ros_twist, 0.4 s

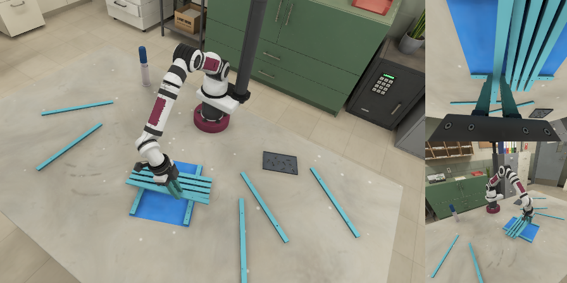R 434 137 66, -12 36 -93, -95 -32 0, 17. Camera 809 435 902, -59 -30 -75, -54 84 9

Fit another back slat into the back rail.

twist: {linear: {x: 0.005, y: -0.014, z: -0.043}, angular: {x: 0.01, y: -0.01, z: 0.04}}
gripper: {position: 0.000}
